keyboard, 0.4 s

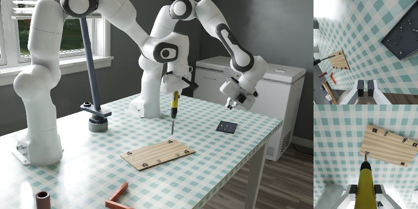R 106 401 1341, 0 100 0, -59 0 -81, 29. L 397 479 1486, -54 83 -14, 80 55 22, 7. Camera 635, 2 31 95, 100 -5 0

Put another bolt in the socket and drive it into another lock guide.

R> x29 L> d18 f36 w29 k4 e11 l11 z2
